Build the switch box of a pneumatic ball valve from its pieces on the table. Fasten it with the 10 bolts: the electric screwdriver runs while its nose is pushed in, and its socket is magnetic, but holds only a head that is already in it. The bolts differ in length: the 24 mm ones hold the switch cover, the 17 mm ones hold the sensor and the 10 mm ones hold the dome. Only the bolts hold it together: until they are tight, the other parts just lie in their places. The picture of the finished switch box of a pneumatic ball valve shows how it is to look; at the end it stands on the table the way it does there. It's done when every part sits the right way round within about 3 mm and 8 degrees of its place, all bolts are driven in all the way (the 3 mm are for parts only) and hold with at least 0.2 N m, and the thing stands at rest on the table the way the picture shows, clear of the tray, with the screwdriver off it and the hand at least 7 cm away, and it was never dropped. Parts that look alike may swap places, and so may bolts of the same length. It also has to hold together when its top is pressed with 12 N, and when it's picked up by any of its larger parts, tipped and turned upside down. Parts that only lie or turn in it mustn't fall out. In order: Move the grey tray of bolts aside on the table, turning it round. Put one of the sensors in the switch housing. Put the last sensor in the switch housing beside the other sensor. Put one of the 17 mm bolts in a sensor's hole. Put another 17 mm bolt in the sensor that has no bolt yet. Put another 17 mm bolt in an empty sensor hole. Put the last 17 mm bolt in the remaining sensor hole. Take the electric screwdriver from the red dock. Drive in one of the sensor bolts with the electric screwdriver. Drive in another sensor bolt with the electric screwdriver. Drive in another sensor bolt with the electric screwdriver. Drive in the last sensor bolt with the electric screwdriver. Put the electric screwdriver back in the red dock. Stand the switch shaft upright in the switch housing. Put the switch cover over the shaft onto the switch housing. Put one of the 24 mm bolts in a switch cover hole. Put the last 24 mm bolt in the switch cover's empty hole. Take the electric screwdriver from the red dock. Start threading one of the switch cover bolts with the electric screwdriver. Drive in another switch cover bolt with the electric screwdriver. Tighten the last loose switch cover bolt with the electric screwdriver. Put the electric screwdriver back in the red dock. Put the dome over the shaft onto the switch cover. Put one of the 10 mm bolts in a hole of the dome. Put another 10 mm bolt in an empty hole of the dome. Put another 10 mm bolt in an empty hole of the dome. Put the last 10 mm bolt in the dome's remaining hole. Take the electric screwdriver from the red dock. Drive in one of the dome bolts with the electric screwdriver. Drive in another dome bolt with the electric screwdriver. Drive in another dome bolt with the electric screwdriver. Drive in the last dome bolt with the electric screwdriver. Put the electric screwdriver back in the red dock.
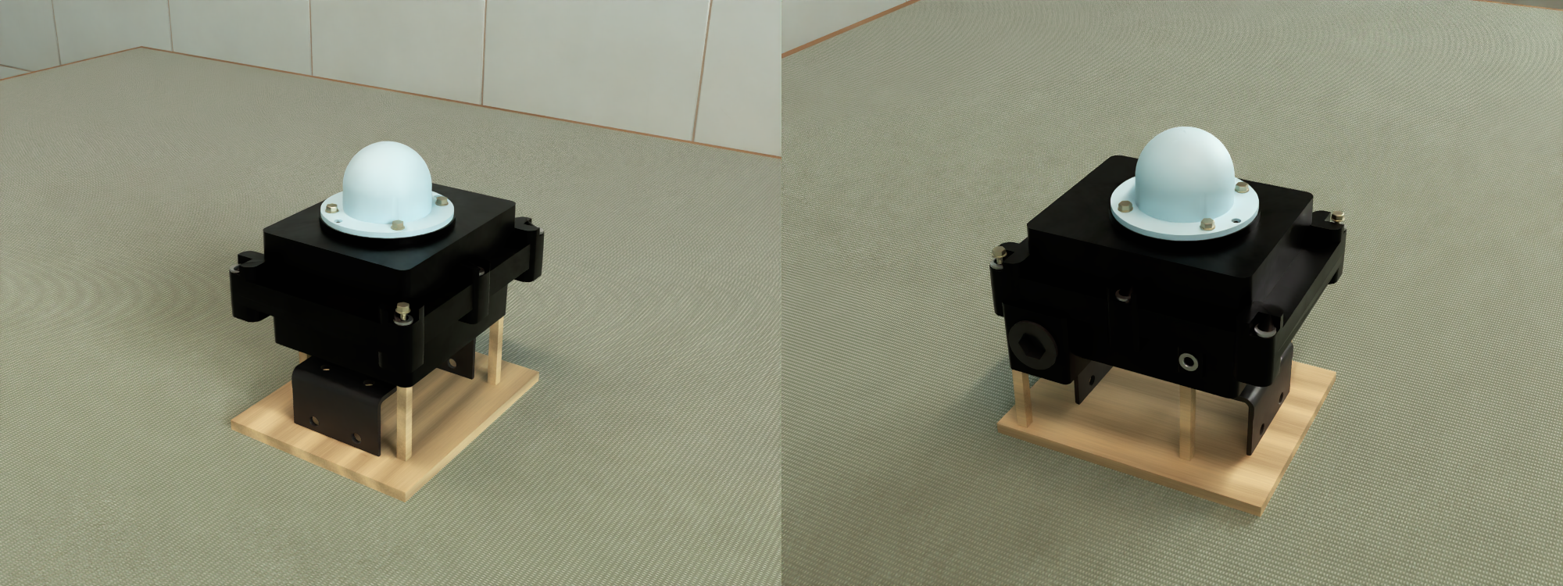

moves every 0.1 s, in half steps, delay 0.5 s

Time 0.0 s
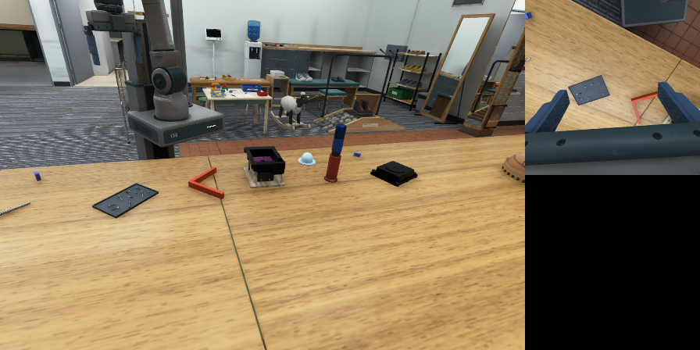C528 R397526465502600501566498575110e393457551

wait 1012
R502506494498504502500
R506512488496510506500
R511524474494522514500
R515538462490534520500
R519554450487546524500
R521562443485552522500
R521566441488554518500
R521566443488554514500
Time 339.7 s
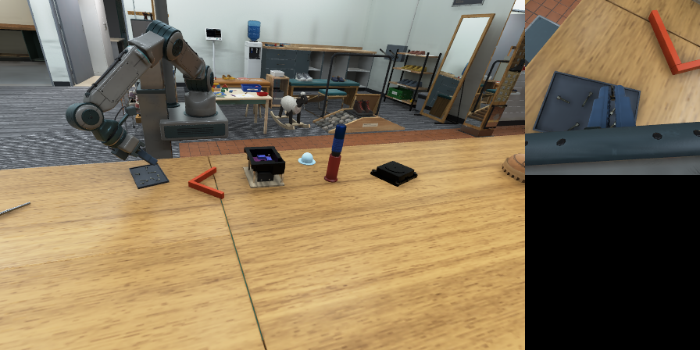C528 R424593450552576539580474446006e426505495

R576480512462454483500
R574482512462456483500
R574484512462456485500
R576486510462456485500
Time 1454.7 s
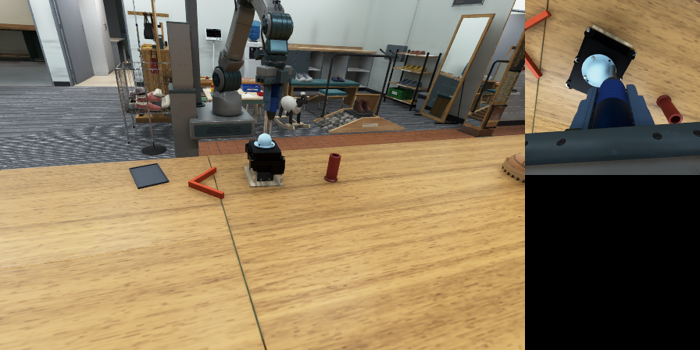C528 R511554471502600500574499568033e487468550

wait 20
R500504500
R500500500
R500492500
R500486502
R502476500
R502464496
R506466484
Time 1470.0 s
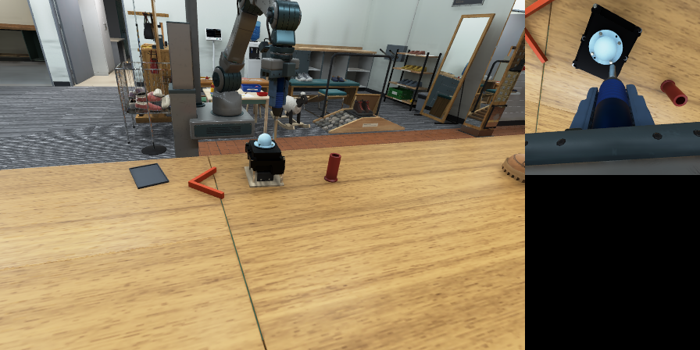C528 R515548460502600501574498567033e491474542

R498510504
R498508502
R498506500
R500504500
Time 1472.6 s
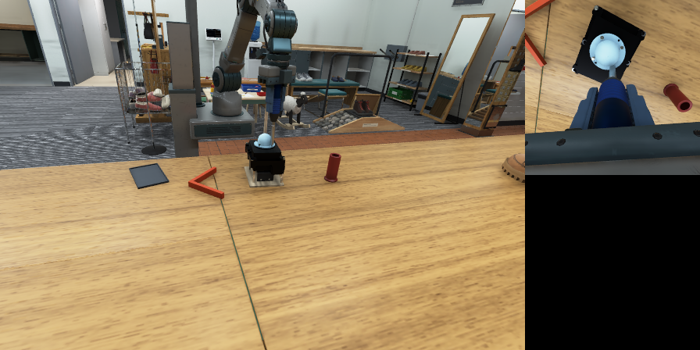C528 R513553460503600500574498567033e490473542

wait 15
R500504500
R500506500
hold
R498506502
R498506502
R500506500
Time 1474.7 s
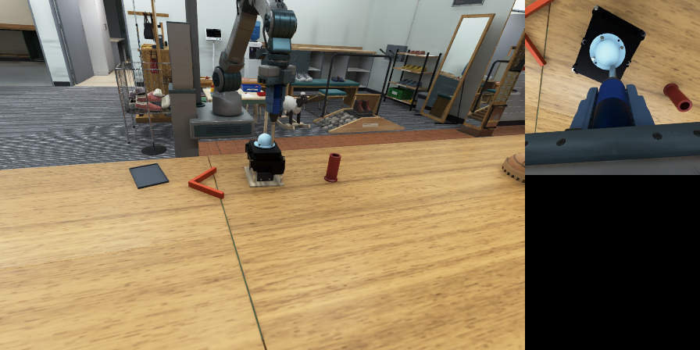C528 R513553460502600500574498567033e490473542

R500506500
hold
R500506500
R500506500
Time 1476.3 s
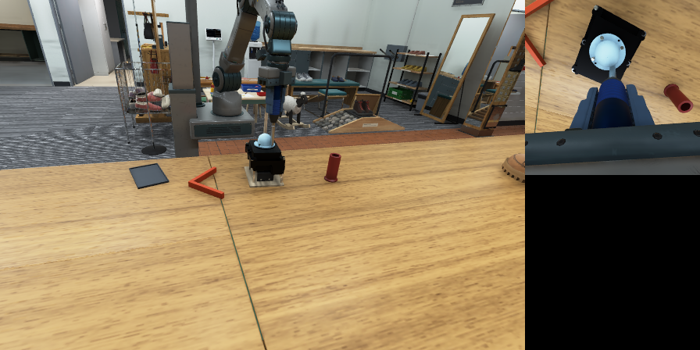C528 R513554460502600500574498567033e491474542

R500506500
hold
R500508502
hold
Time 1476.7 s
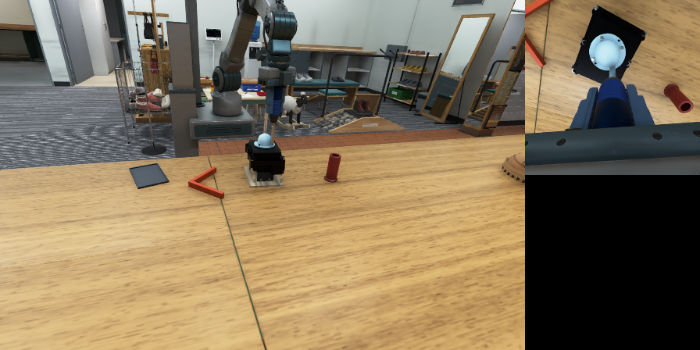C528 R513554460502600500574498567033e491474542

hold
hold
hold
R500508502
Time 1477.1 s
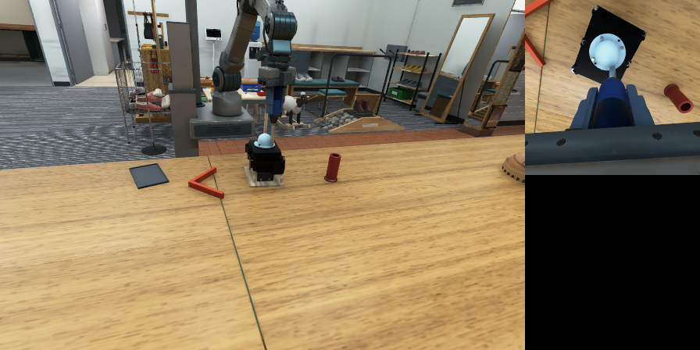C528 R513554460502600500574498567033e491474542

hold
hold
hold
R500506500
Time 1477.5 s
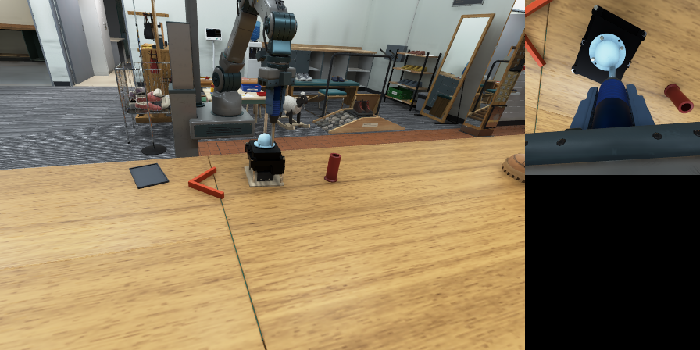C528 R513554460502600500574498567033e491474542

hold
R500508500
hold
R500508502
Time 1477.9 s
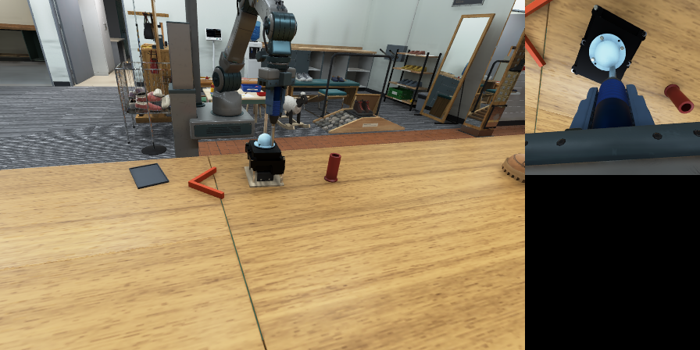C528 R513554460502600500574498567033e491474542

R500510502
hold
R500510500
R500510500
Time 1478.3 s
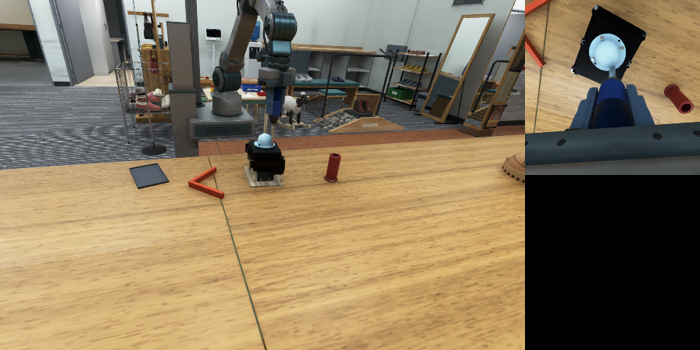C528 R513554460502600500574498567033e491474541

R500512500
R500498500500500500500
hold
hold
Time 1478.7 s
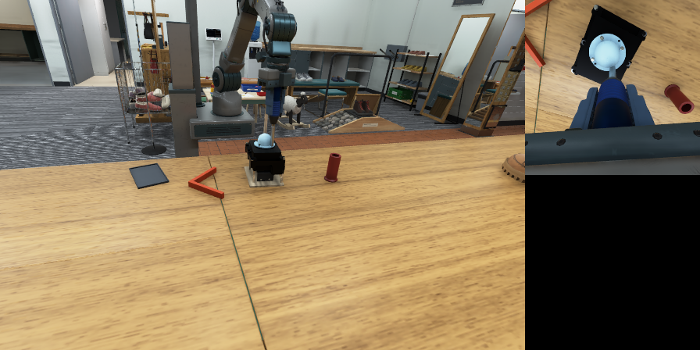C528 R513555460502600500574498567033e491474542

hold
hold
hold
hold
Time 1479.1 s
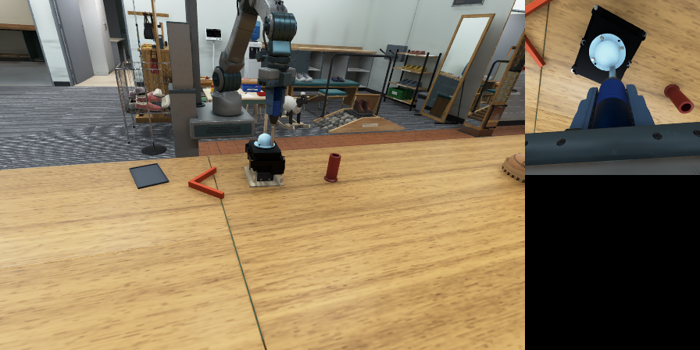C528 R513554460502600500574498567033e491474542

R500502500
R500500500
hold
hold
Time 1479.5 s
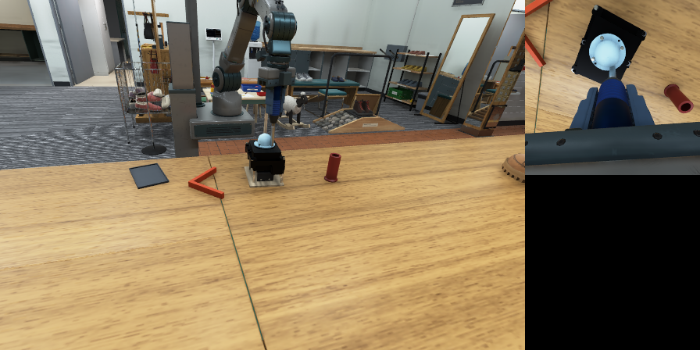C528 R513554460502600500574498567033e491474542

hold
hold
hold
hold
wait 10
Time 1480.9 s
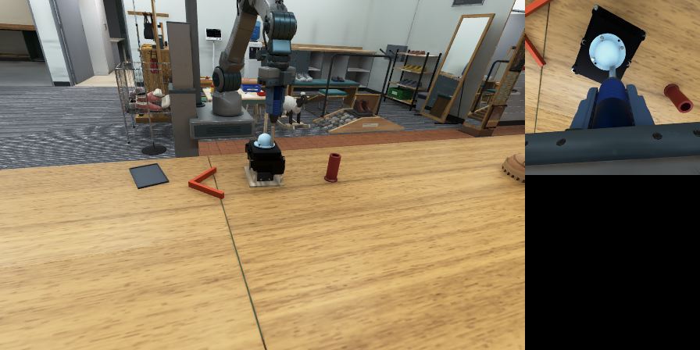C528 R513554460502600500574498567033e491473542

R500504500
R500506500
hold
R500506500
R500506500
hold
R500506500
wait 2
R500506500
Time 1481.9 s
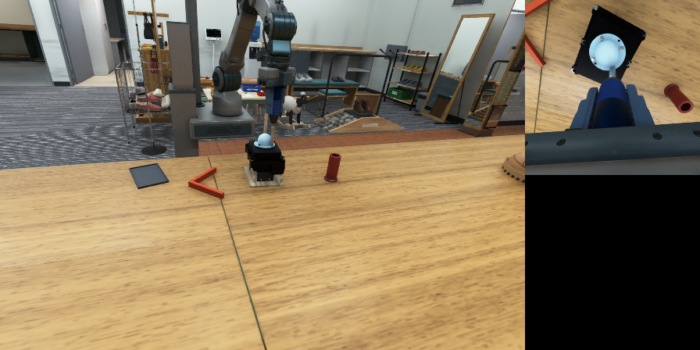C528 R513554460503600500574498567033e491474542

hold
hold
hold
hold
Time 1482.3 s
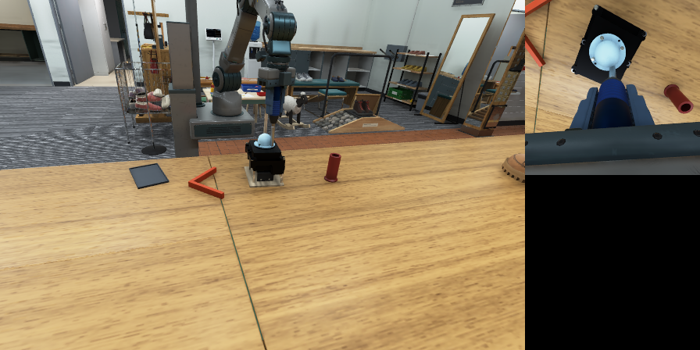C528 R513554460503600500574498567033e491474542

hold
hold
hold
hold
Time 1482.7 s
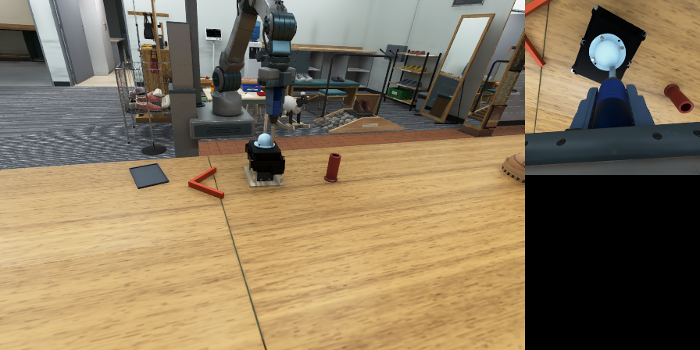C528 R513554460503600500574498567033e491474542

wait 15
R500504500
R500500500
R502492500
R502486500
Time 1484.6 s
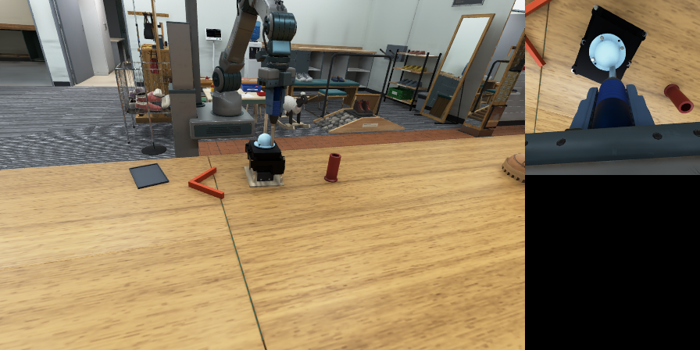C528 R513554460503600500574498567033e491474542

R500474500
R496464498
R484468494
R474476489
R466488489
R464498489
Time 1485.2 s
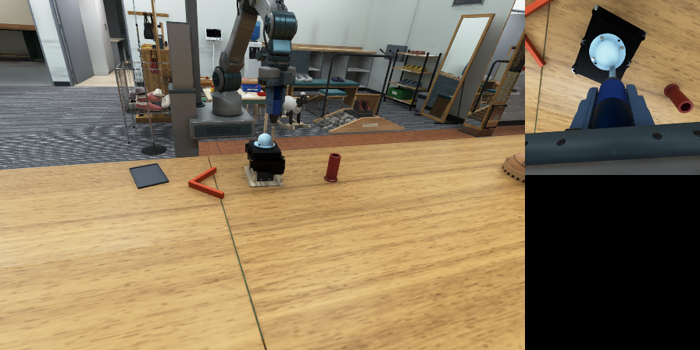C528 R513553460502600500574498567033e490473542

R470504491
R480502496
R490500498
hold
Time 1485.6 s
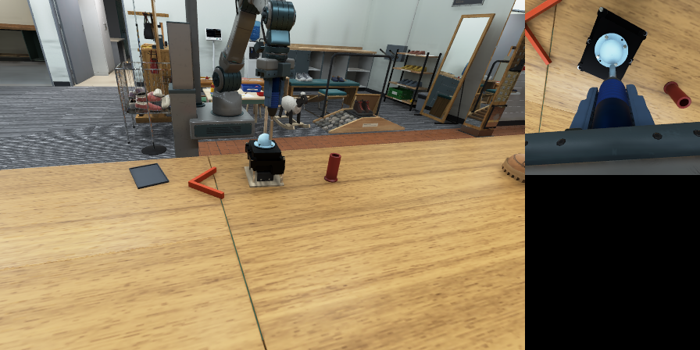C528 R510547459502600500574498567033e488473542

hold
hold
R500498502
hold
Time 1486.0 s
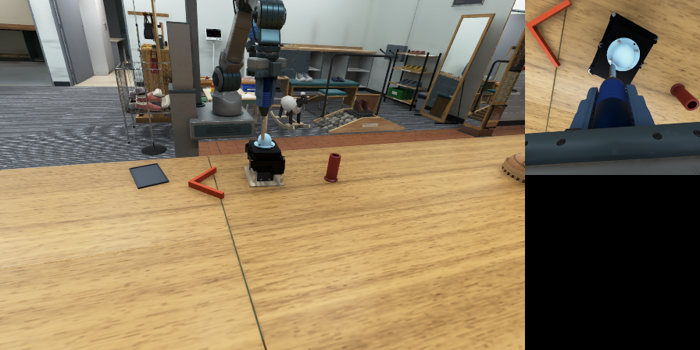C528 R504548457502600500574498567033e487473541

hold
hold
hold
hold
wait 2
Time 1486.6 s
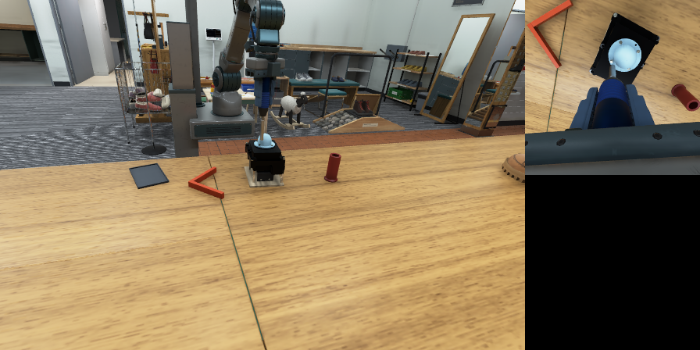C528 R504548457502600500574498567033e487473541

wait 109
R498500502
R496504504
R494506504
R492506504
R492508504
R496508502
R500508502
R500508502
R500506502
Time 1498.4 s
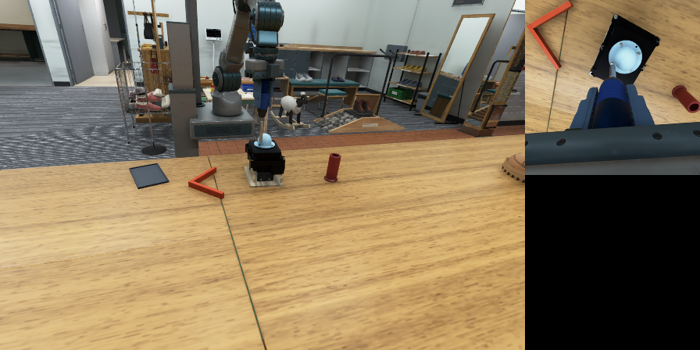C528 R503549458502600500574498567033e487472541

R500504500
R500504500
R500504502
R500506502
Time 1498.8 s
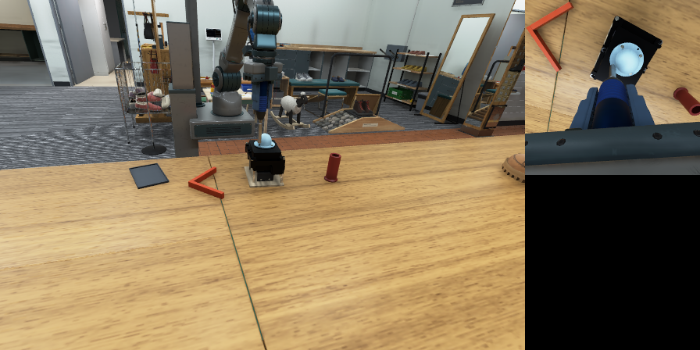C528 R503552458502600500574498567033e487472541

R500508502
hold
R500508500
hold
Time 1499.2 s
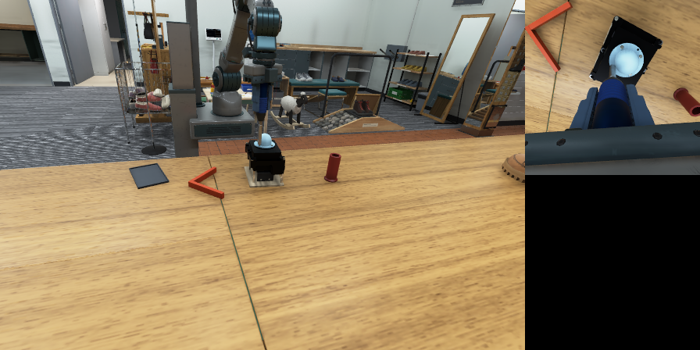C528 R503552458503600500574498567033e487472541

hold
hold
R500502500
R500500500
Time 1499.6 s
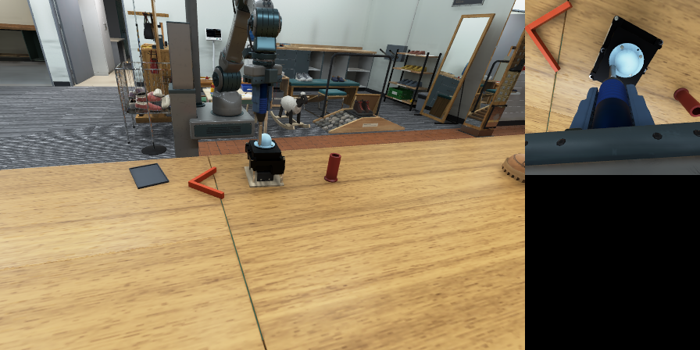C528 R503553459502600500574498567033e487472541

R500498500
hold
hold
R500500502
hold
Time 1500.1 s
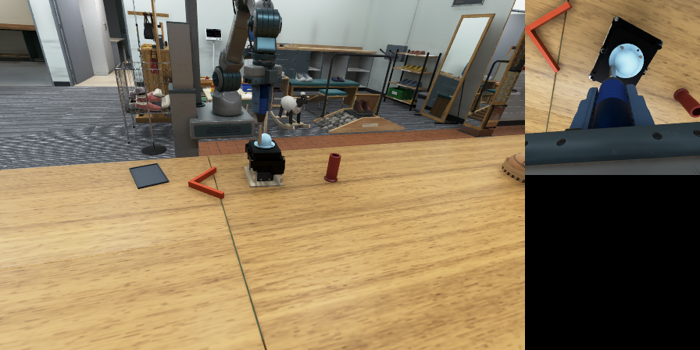C528 R503553459502600500574498567033e487473541

hold
hold
hold
hold
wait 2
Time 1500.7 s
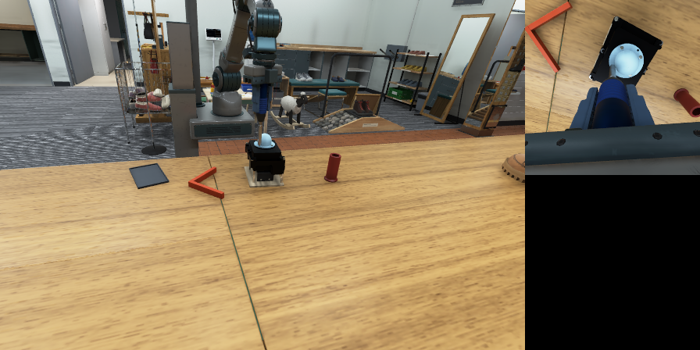C528 R503553459502600500574498567033e487472542

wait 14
R498502500
R498504500
R500506500
R500508502
hold
R500506500
hold
hold
hold
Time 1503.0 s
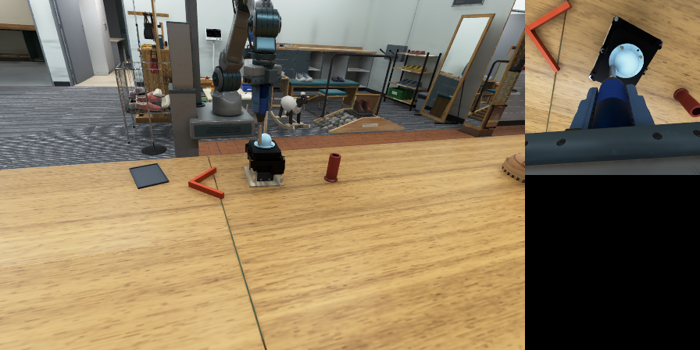C528 R503553459503600500574498567033e487472541

hold
hold
hold
hold
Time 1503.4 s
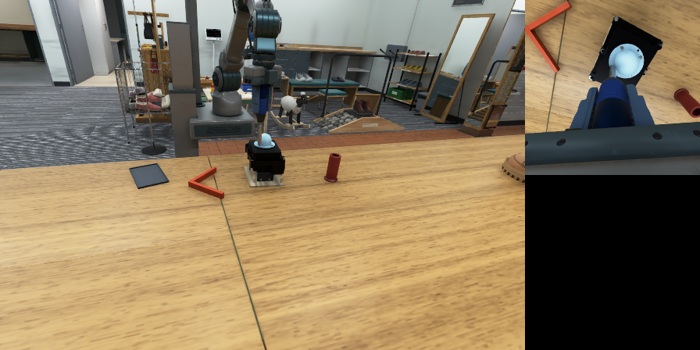C528 R503553459503600500574498567033e487472541

R500506500
hold
hold
R500506500
